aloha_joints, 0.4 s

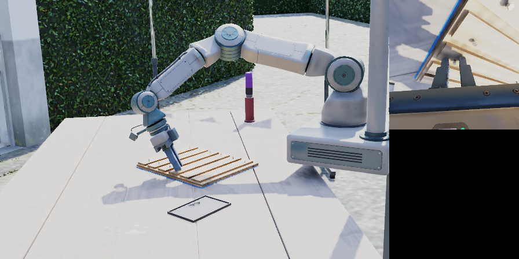R joints -13 71 47 71 -35 79 -142, 479 349 35, -39 -16 -91, 37 -93 0, 16. Torso joints 505. Base. Camera -453 1706 574, 52 -82 -25, -85 -53 -4
[-0.225, 1.237, 0.819, 1.242, -0.619, 1.372, -2.478, 0.15, 0.505, 0.000, 0.000, 0.000]

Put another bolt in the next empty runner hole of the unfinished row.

[-0.232, 1.088, 0.834, 1.438, -0.663, 1.188, -2.340, 0.15, 0.505, 0.000, 0.000, 0.000]
